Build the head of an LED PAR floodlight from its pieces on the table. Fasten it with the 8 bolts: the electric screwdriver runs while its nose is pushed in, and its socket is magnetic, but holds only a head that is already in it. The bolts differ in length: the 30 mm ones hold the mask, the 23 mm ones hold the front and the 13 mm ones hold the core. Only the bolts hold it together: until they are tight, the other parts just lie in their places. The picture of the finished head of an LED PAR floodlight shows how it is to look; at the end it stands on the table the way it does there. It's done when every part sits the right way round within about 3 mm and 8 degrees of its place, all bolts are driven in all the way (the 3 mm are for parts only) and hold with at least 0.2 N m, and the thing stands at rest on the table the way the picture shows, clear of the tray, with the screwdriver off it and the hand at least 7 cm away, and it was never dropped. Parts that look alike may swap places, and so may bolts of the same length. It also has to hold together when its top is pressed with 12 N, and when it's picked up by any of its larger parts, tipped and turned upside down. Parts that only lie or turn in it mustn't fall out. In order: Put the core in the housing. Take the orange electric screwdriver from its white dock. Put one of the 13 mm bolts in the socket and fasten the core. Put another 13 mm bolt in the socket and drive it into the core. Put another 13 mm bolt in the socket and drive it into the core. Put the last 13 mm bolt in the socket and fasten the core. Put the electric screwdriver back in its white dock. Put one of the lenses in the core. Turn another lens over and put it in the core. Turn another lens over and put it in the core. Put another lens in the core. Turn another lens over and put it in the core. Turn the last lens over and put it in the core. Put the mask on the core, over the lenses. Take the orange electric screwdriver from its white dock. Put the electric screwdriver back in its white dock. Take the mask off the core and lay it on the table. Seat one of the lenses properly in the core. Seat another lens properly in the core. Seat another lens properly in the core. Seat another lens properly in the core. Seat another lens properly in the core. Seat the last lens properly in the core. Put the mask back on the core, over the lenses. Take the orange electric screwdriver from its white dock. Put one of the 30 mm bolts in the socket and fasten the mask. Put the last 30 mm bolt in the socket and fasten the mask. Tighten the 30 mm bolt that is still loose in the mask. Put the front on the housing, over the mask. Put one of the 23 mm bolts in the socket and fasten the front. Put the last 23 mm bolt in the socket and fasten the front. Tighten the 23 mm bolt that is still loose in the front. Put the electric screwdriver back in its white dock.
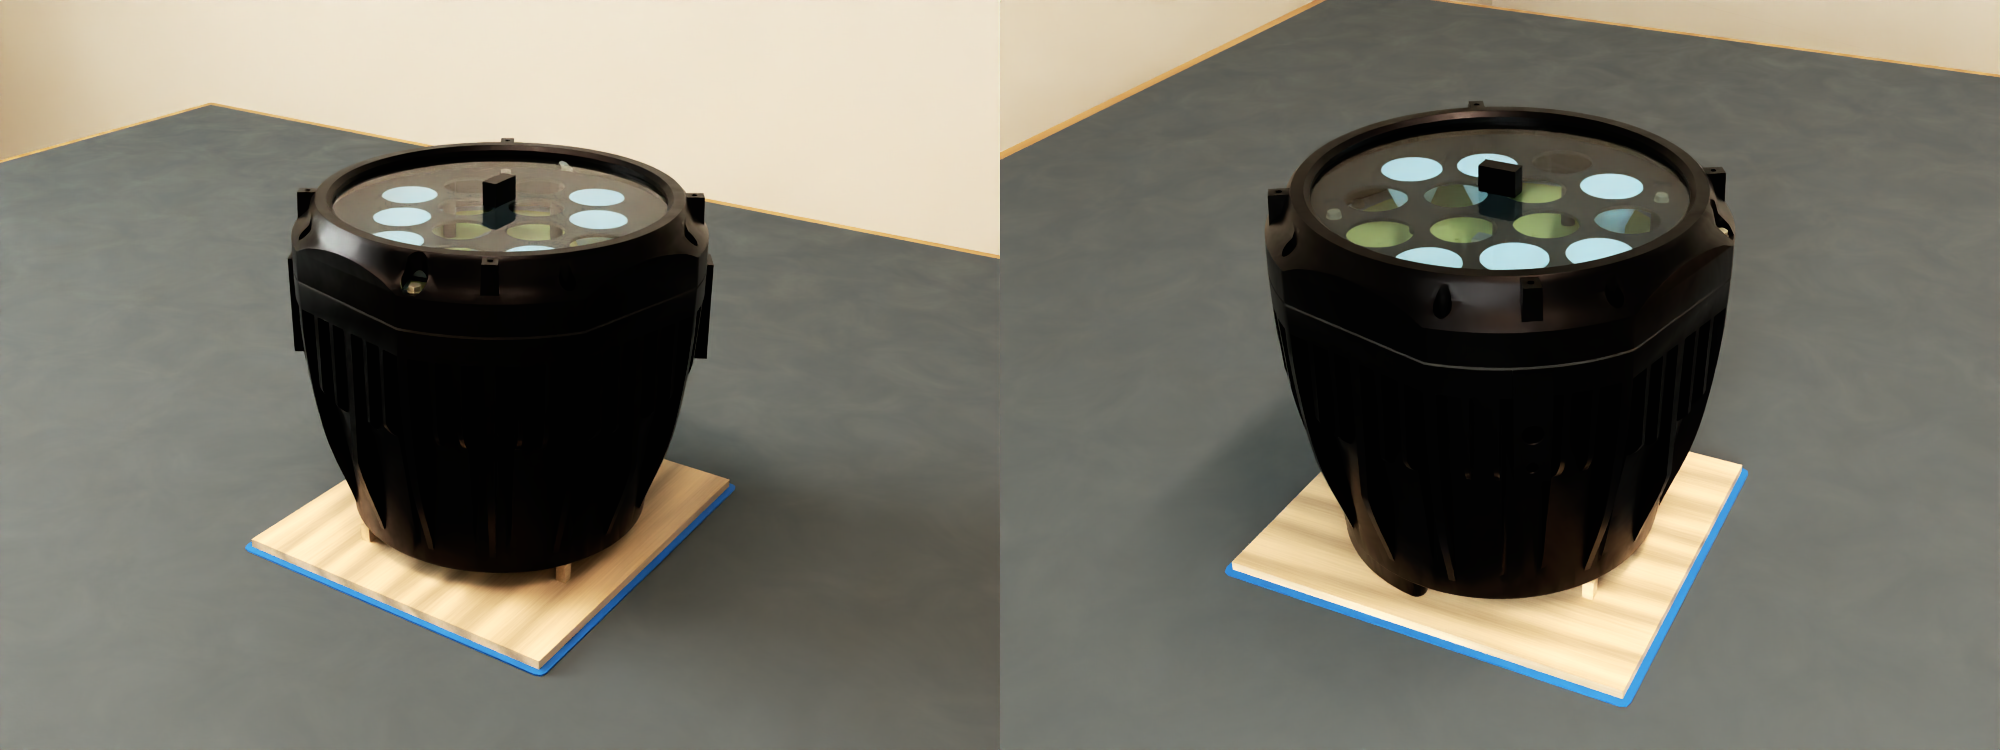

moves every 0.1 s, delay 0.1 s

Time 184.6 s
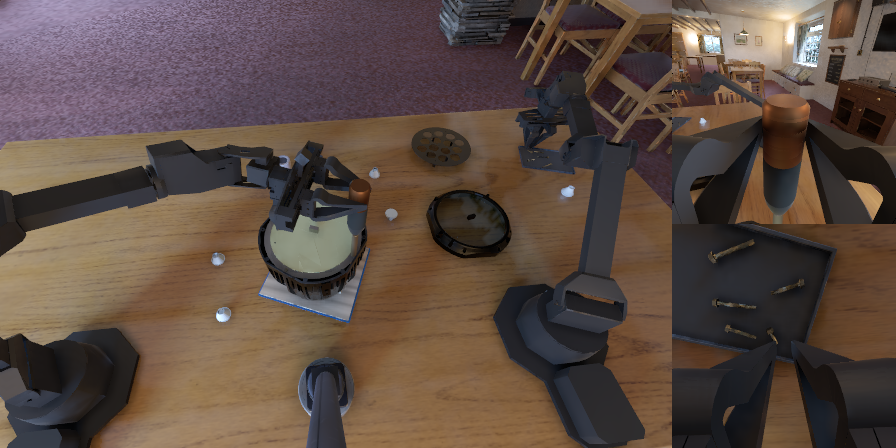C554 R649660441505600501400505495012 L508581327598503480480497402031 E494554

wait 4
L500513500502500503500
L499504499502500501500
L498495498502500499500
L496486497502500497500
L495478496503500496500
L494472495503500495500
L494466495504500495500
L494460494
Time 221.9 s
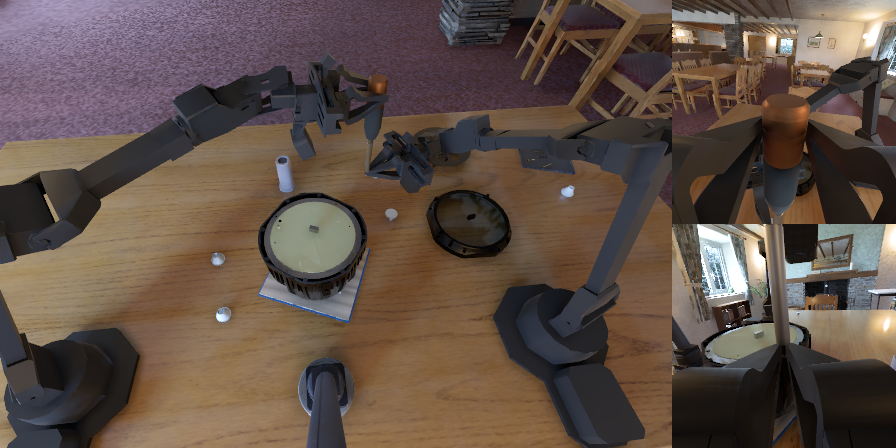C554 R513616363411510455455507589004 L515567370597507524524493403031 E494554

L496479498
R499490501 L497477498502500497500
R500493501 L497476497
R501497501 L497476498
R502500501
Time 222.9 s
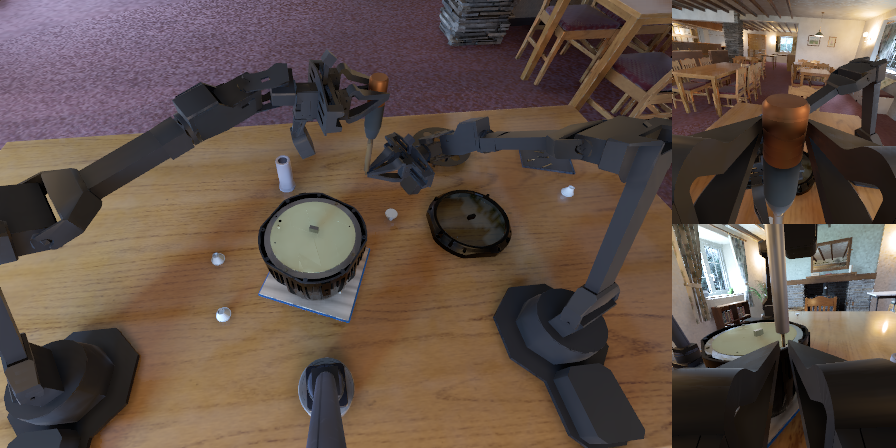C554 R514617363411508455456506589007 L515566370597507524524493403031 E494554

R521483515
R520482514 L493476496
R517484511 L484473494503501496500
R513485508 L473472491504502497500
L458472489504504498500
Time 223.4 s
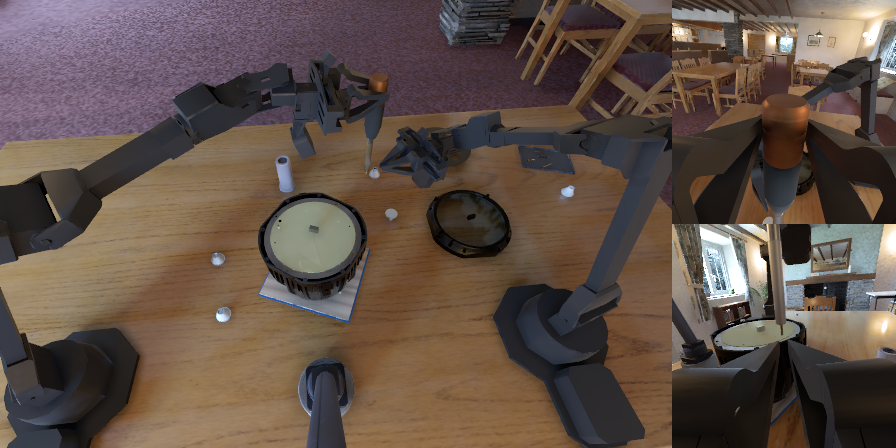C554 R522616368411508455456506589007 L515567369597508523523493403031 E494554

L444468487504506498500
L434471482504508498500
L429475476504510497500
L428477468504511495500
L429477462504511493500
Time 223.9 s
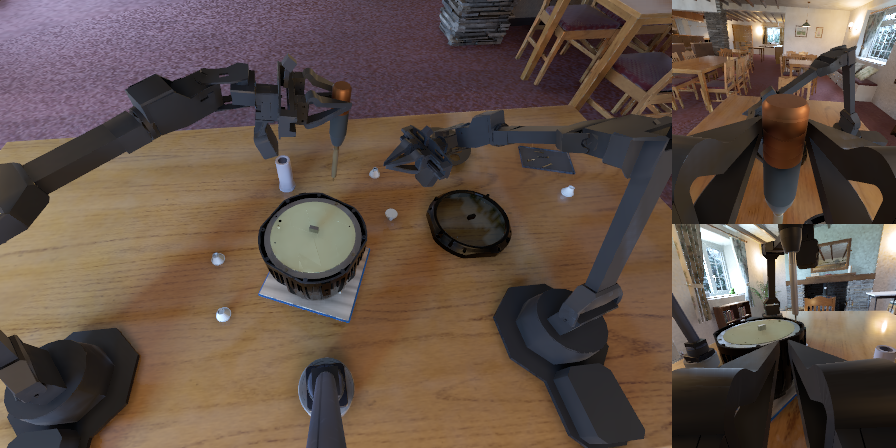C554 R523616368411508455455506589007 L498568366598512514515496401031 E494554

L432478457504511492500
L438482458505509491500
R501486502 L449488464504507491500
L463493474504505492500
L476496483
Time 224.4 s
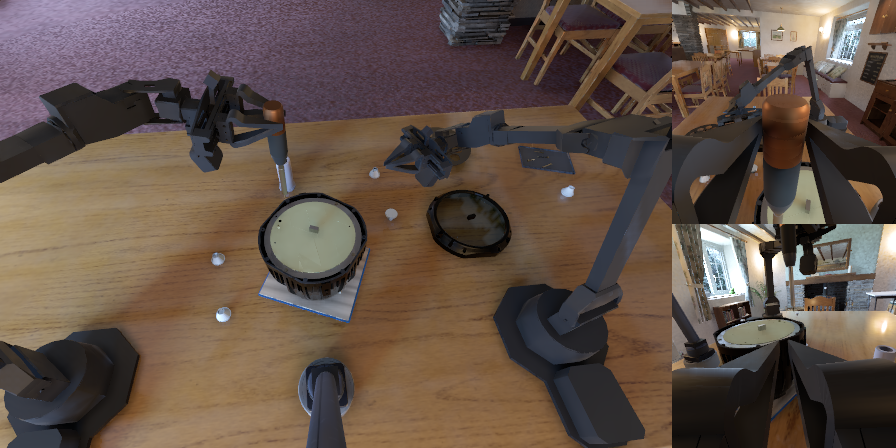C554 R523616368411508455455506589007 L473569352600506500500498400031 E494554

L486495489
L491492493
L494488495503499495500
hold
hold
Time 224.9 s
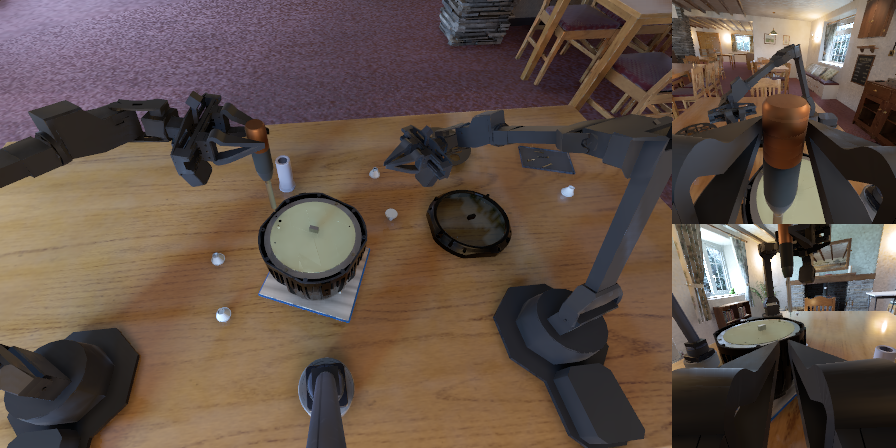C554 R523616368411508455455506589007 L469573350600504497498498400031 E494554

hold
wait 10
L495482496
L495485496
L495488496
L495490496
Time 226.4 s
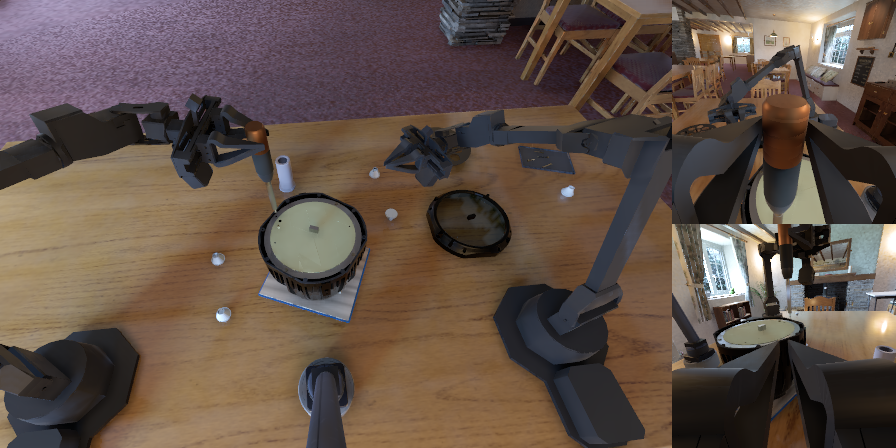C554 R523616368411508455455506589007 L469574349600503498498499400031 E494554

L495491497
L495492497
L495494498
L496496499
L496496500
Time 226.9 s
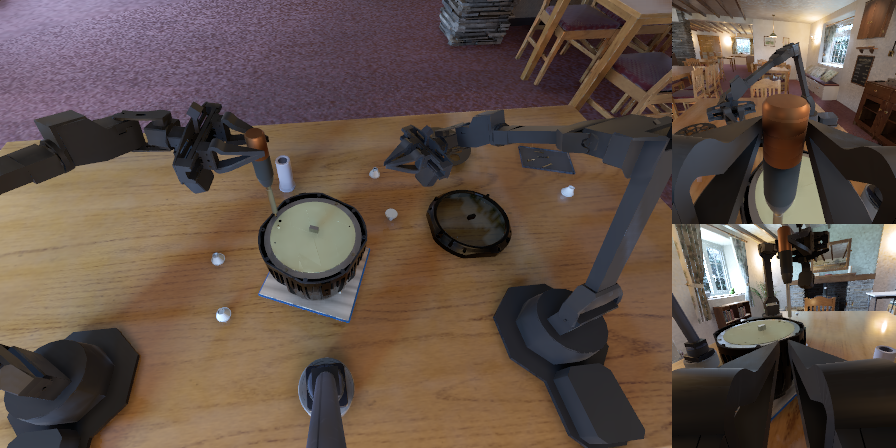C554 R523616368411508455455506589007 L469576349600503498498500400031 E494554

L497493502
L497491502
L496491500
L495490497
L496490495
L498490493
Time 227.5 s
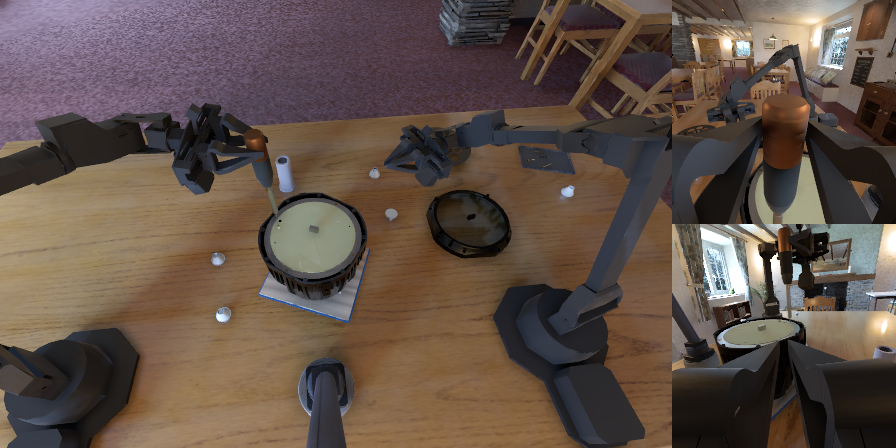C554 R523616368411508455455506589007 L468576349600502498498500400031 E494554

L501490496
L503487498502500498500
L502486500
L500486501
L497486499
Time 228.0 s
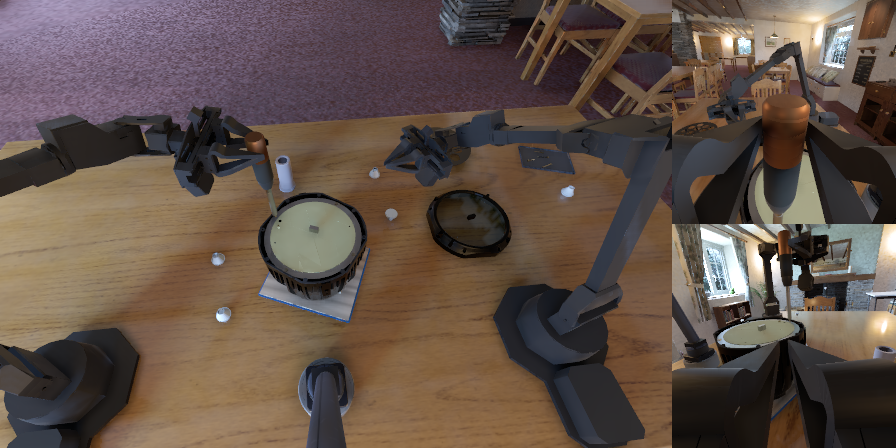C554 R523616368411508455455506589007 L469578349600503499499499400031 E494554

L495486496
hold
hold
hold
hold
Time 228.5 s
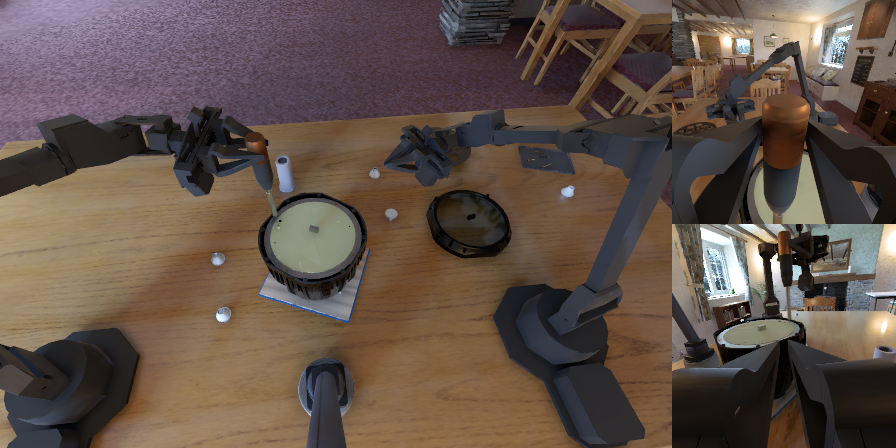C554 R523616368411508455455506589007 L468578349600503498498499400031 E494554

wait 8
L499488496
L501490497
L501491497
L501493497
L501498498501500499500
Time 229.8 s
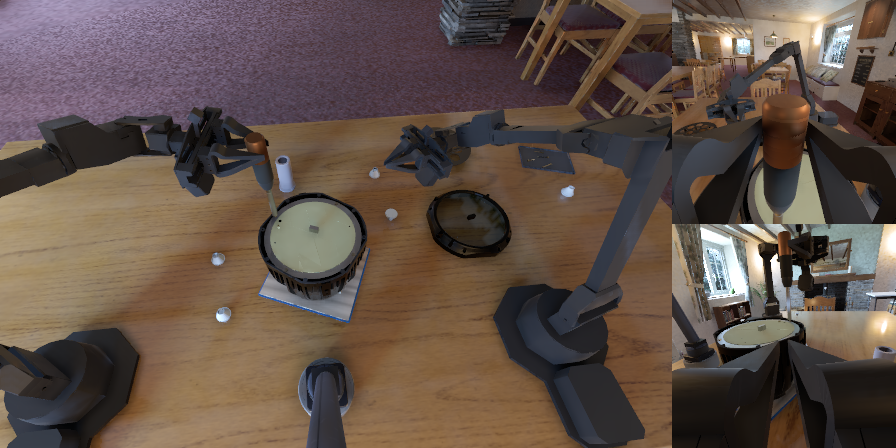C554 R523616368411508455455506589007 L469578349600503498498500400031 E494554

L501503499501500500500
L501508500500500501500
L501513502499500503500
L501518502499500504500
L501521503499500505500
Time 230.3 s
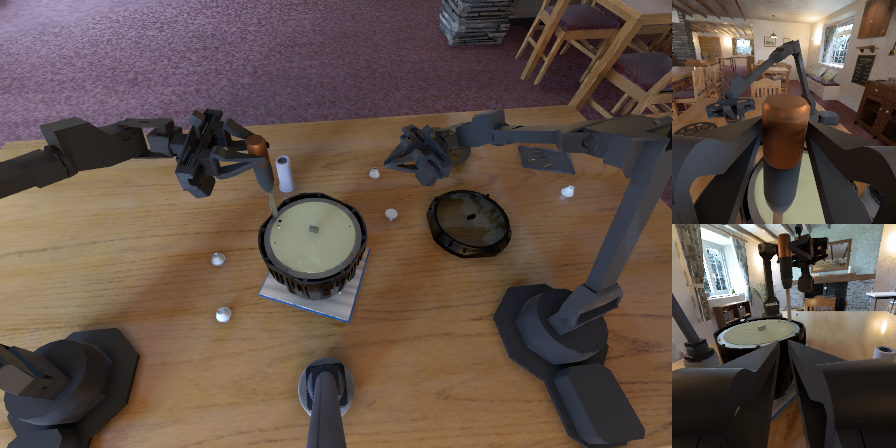C554 R523616368411508455455506589007 L469579349600503498498500400031 E494554

L501520502499500505500
hold
hold
hold
hold
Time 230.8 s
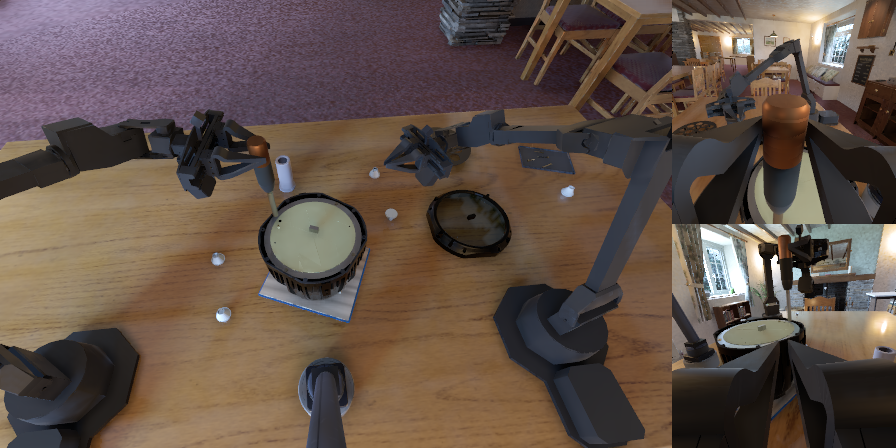C554 R523616368411508455455506589007 L469580349600503498498499400031 E494554

hold
L501518502
hold
L500518502
hold
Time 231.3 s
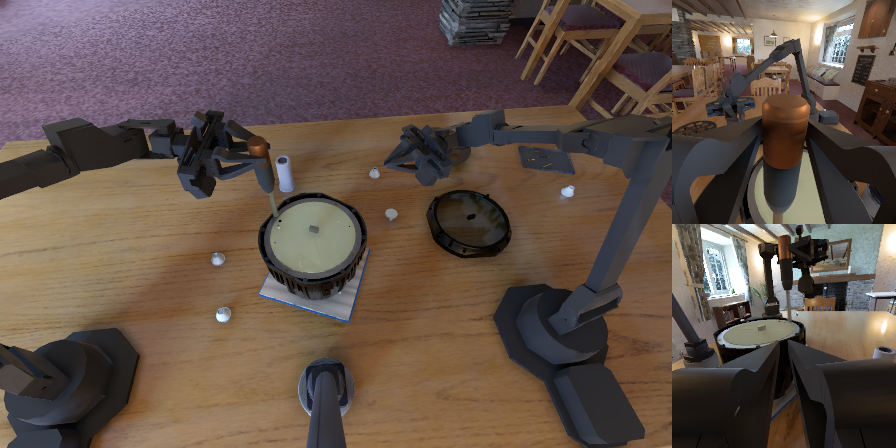C554 R523616368411508455455506589007 L469580349600503498499499400031 E494554

hold
hold
hold
hold
hold
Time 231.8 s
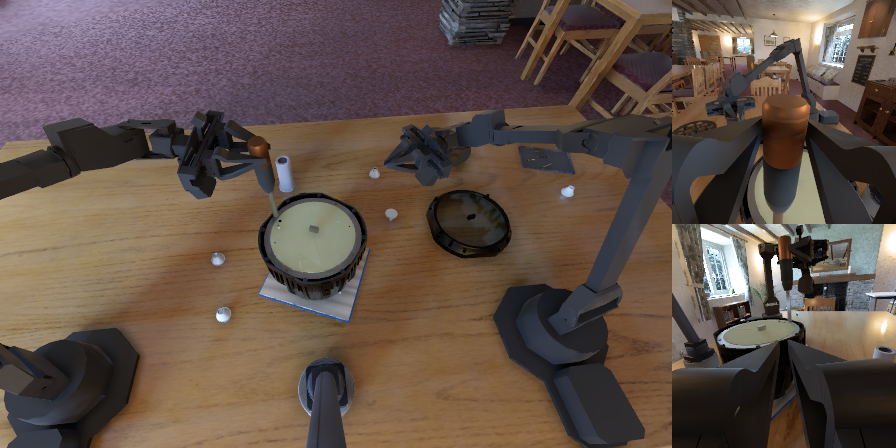C554 R523616368411508455455506589007 L469580349600503498499499400031 E494554

L500517501
hold
hold
hold
L499517501500500504500
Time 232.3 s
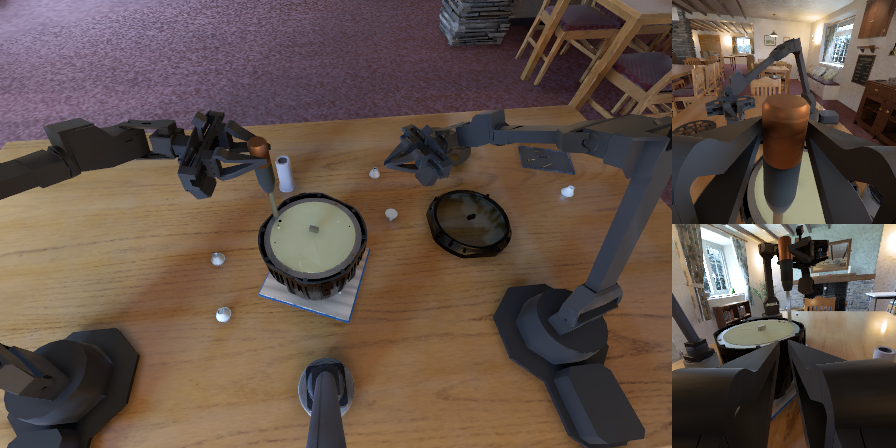C554 R523616368411508455455506589007 L469580349600503498499499400031 E494554

hold
hold
hold
hold
hold
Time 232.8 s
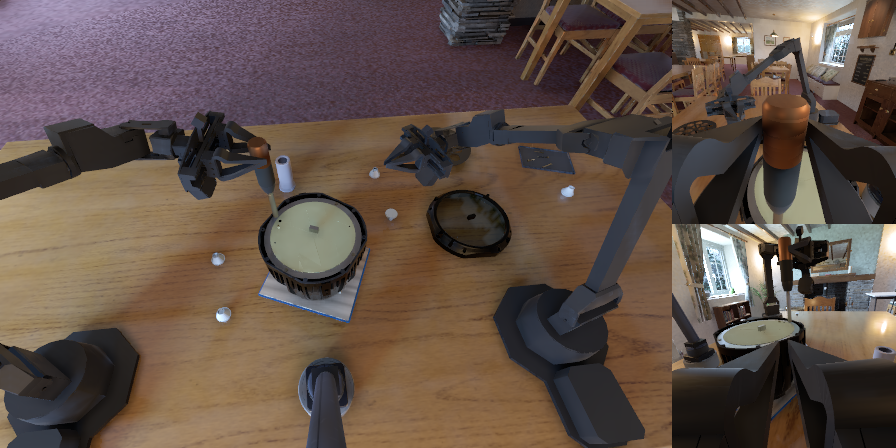C554 R523616368411508455455506589007 L469580349600503498499499400031 E494554

hold
hold
hold
hold
hold
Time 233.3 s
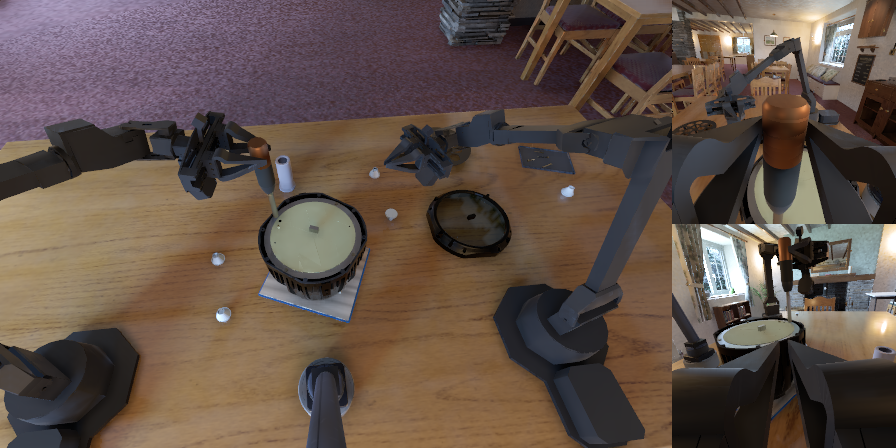C554 R523616368411508455455506589007 L469581349600503498499499400031 E494554

L500515501
hold
hold
hold
hold
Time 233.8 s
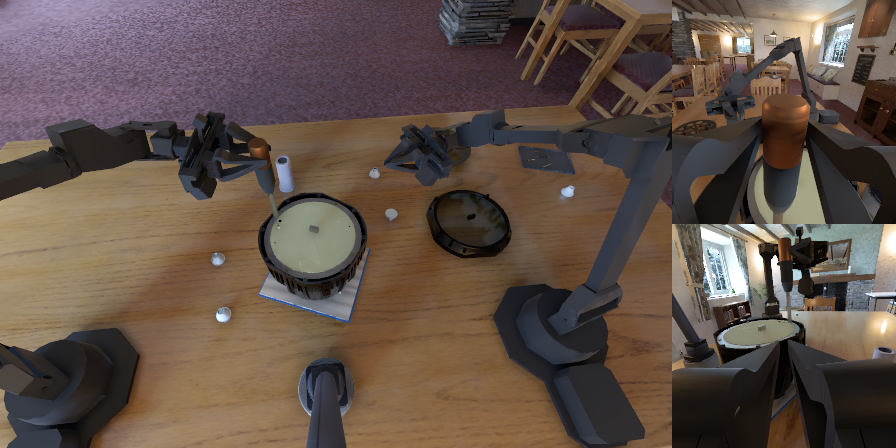C554 R523616368411508455455506589007 L469581349600503498499499400031 E494554

hold
hold
hold
hold
hold
hold
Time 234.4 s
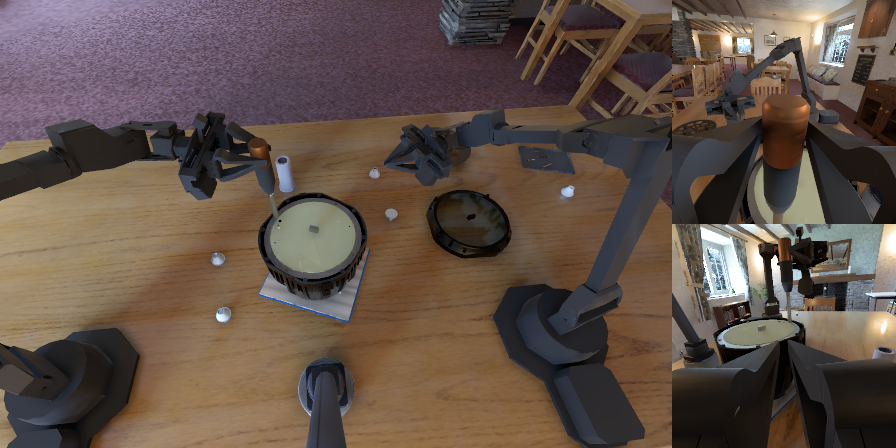C554 R523616368411508455455506589007 L469581349600503499499499400031 E494554

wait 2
L500513501
L499507500501500502500
L499500499502500501500
L499492498502500499500
L498485497503500497500
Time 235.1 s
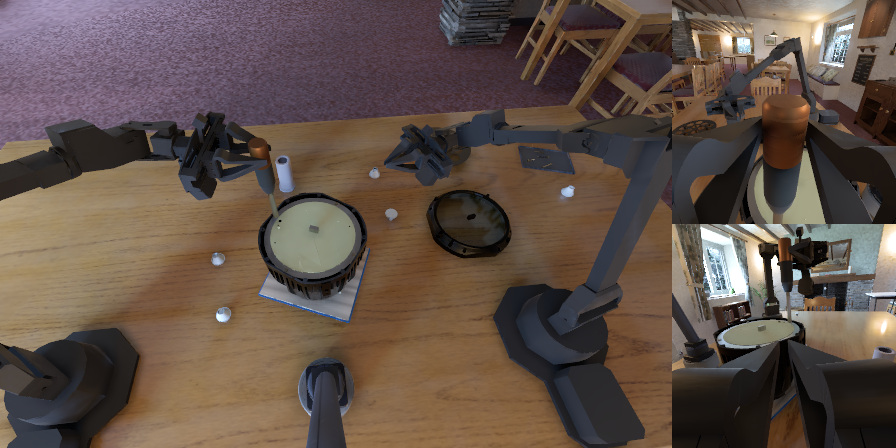C554 R523616368411508455455506589007 L469580349600503499499499400031 E494554

L498480497504500497500
L497475497504500497500
L498470496505500497500
L497465496
L497458496
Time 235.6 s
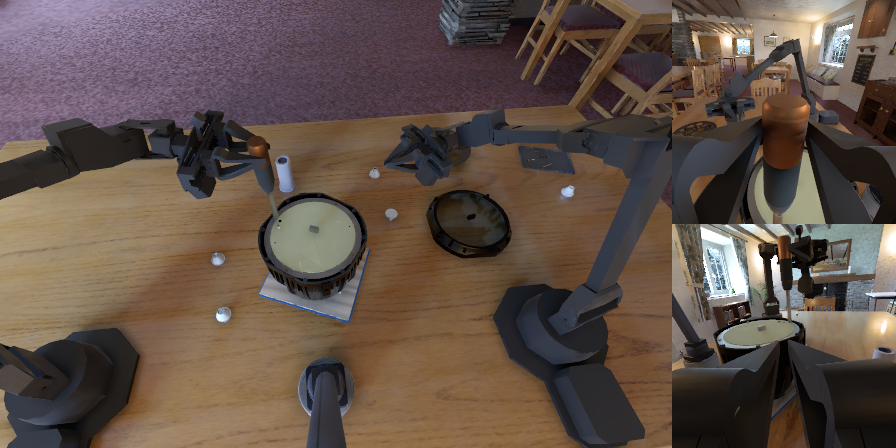C554 R523616368411508455455506589007 L469580349600504498498500400031 E494554

L496452495504500495500
L496457495
L496463496
hold
hold
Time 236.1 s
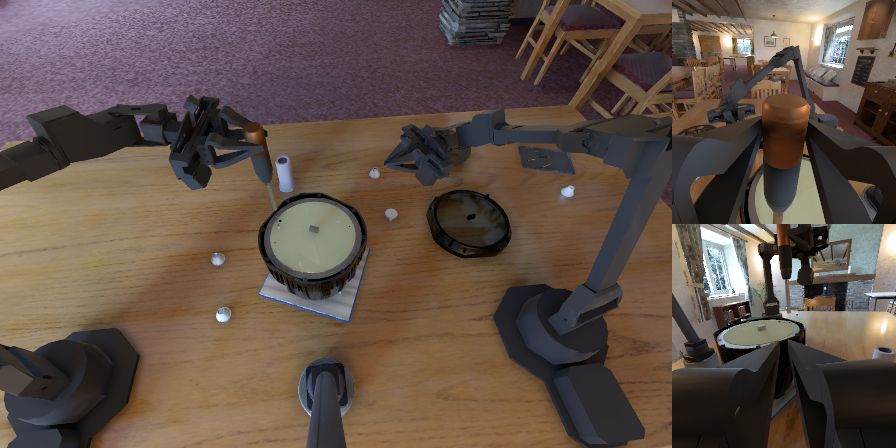C554 R523616368411508455455506589007 L469572349600503498498499400031 E494554

hold
hold
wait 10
L498477496
L502478498503500497500
L508478500502500498500
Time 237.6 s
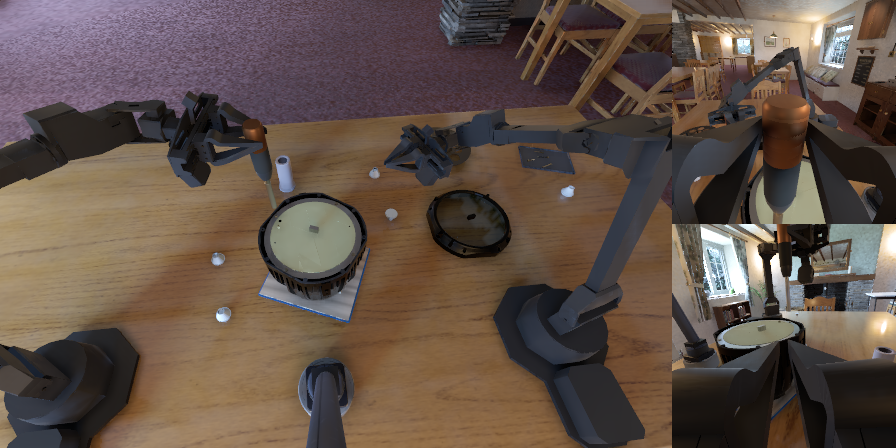C554 R523616368411508455455506589007 L469571349600503498498500400031 E494554

L518477504
L531478509501500498500
L545478513500499498500
L554479516
L558482514500498497500
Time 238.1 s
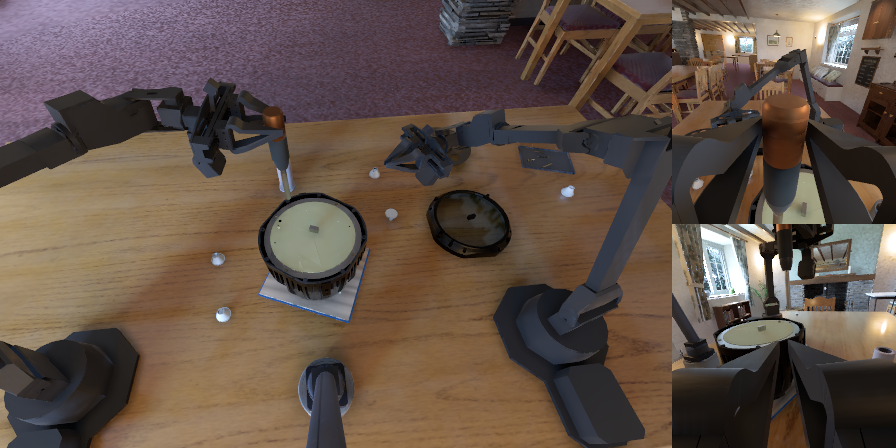C554 R523616369411508455455505589007 L481569354600504500500498400031 E494554

L555486511501498497500
L546490506
L535494502502499496500
L521500500501499497500
L510502499501499497500
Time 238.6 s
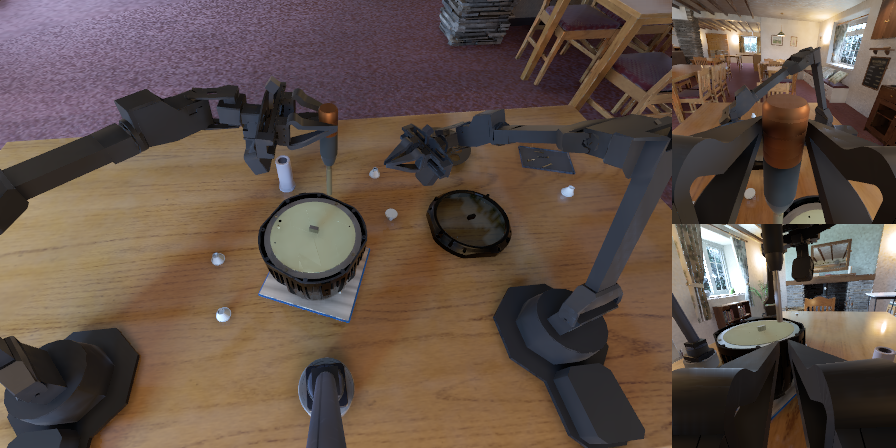C554 R523616369411508455455505589007 L498572357600505501502496400031 E494554

L504498499
L501496498
hold
hold
hold
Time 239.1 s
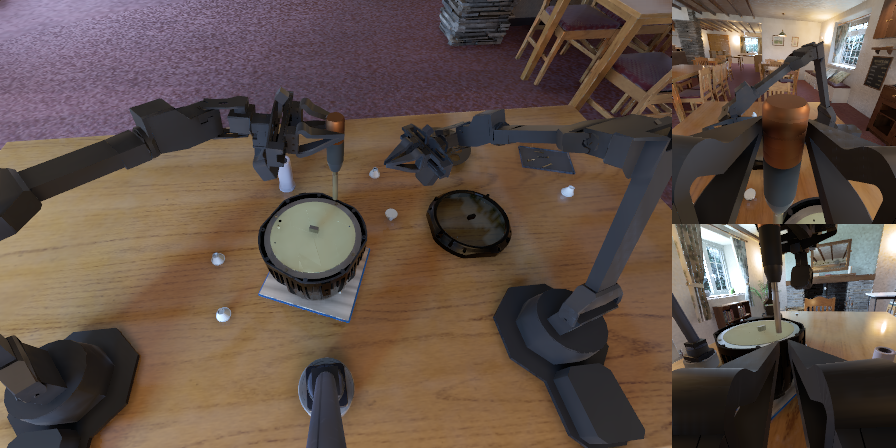C554 R523616369411508455455505589007 L499575358600504502503497400031 E494554

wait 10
L500488496
L500490496
L500492496
L501494497
L501495497
L501495497
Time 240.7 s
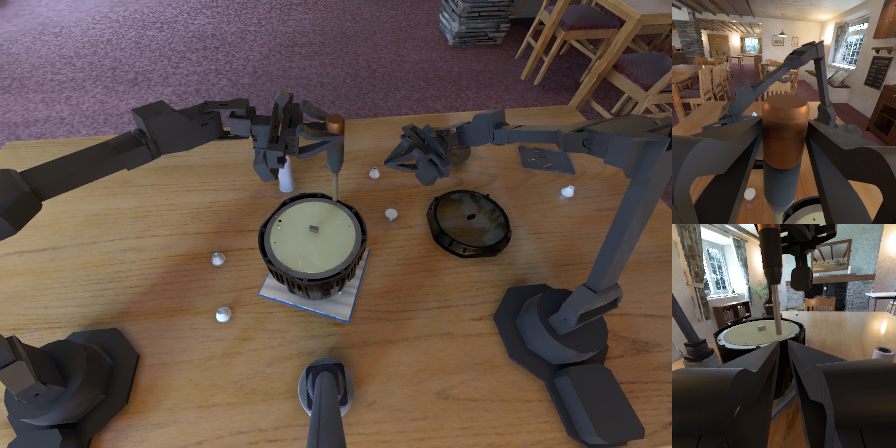C554 R523616369411508455455505589007 L499576358600504502503497400031 E494554

L500495497
L498494499
L497494500
L496494501
L496493501
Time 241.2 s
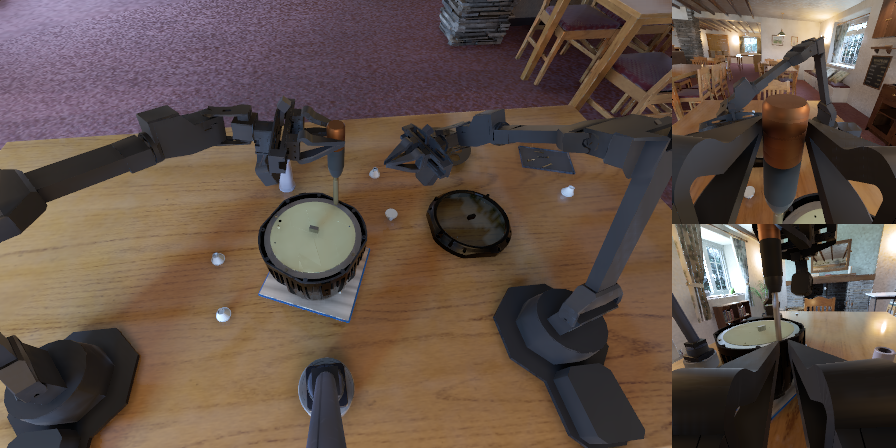C554 R523616369411508455455505589007 L499579358600504502502497400031 E494554

hold
hold
hold
L497492500
hold
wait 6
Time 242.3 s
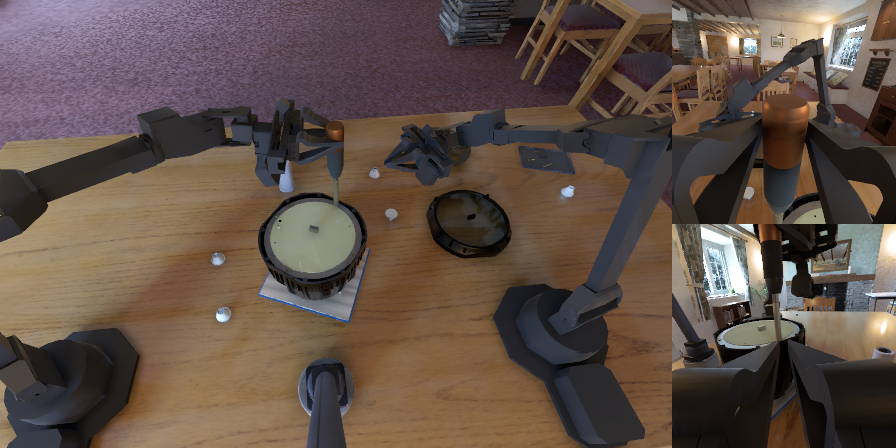C554 R523616369411508455455505589007 L499579358600503502502496400031 E494554

L498495500501500499500
L498501501501500501500
L499508501500500502500
L500515501500500504500
L501521502499500505500
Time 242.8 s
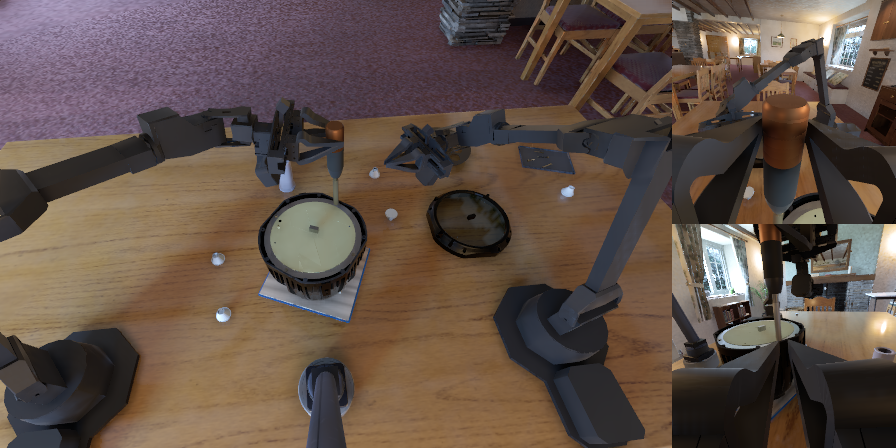C554 R523616369411508455455505589007 L499579358600503502502496400031 E494554

L502526501499500506500
L502528501499500506500
L501525501
L501524501
L501523501
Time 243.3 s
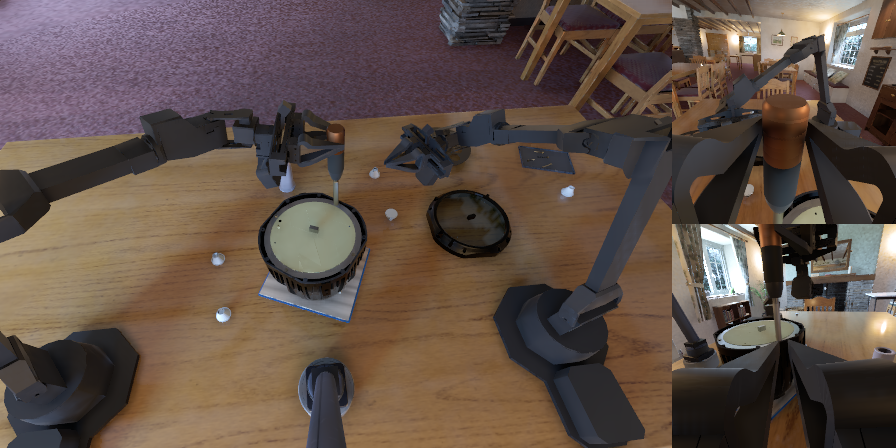C554 R523616369411508455455505589007 L499581359600504502502496400031 E494554

hold
L501521501
L501521501500500505500
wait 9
L500516500500500504500
L500506500501500502500
L499496499501500500500
L498486497502500498500
L497477496503500497500
L496470495504500496500
L496465494504500495500
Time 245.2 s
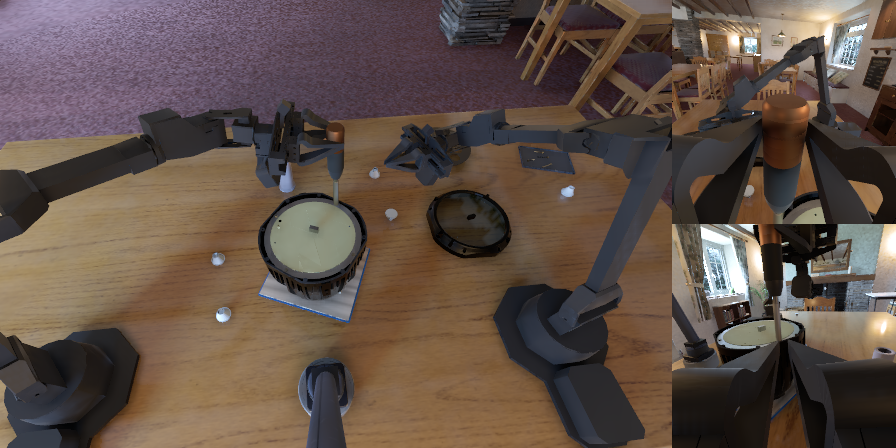C554 R523616369411508455455505589007 L499580358600504502502496400031 E494554

L495461494
L495456494504500495500
L494450493
L494448492
L494453492
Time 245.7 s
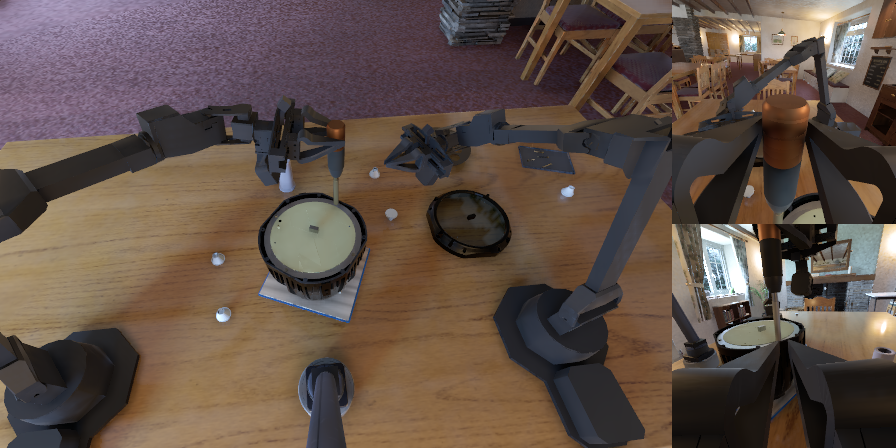C554 R523616369411508455455505589007 L499578358600505502502496400031 E494554

L494459493
hold
hold
hold
hold
hold
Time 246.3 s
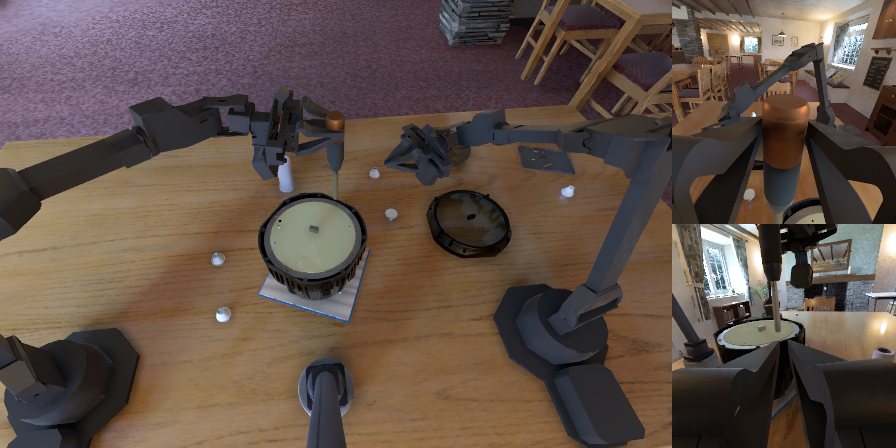C554 R523615369411508455455505589007 L499574358600504502502496400031 E494554

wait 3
L494465492
L493463490504501495500
L489462485504502495500
L484463476503504496500
L477464465503507496500
L470468453503510497500
L465470443504512497500
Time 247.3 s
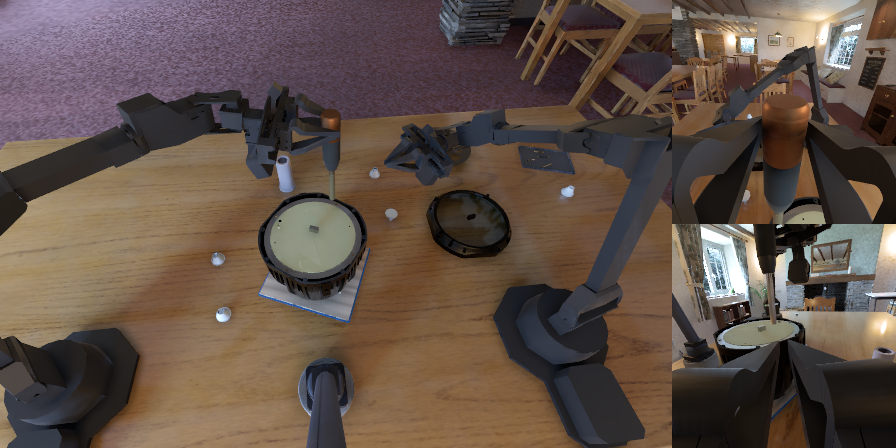C554 R523615369411508455455505589007 L496571352600504497497497400031 E494554

L461473436504513496500
L460477432504514495500
L459484432503514495500
L463490437502513495500
L471495448502510495500
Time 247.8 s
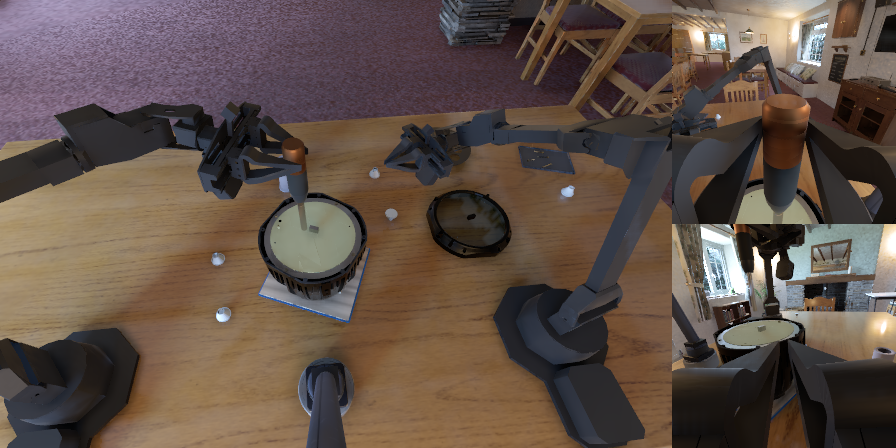C554 R523615369411508455455505589007 L483569328598504478478498402031 E494554

L480498462502507495500
L489499475
L495498485502503496500
L499499493501502497500
L501499497500501498500
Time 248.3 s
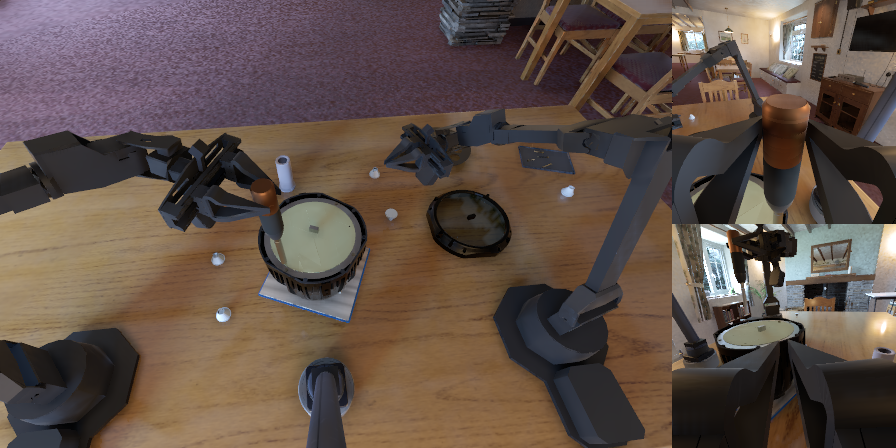C554 R523615369411508455455505589007 L477573318596503471471499404031 E494554

L502498499
hold
hold
hold
hold
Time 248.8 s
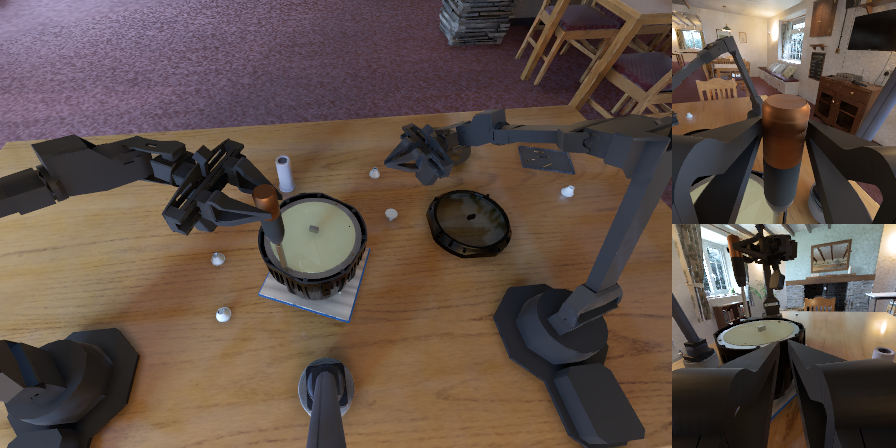C554 R523615369411508455455505589007 L478575318595504471471498404031 E494554

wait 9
L501494497
L501496497
L501499498
L502500498
L501500499
L499499501
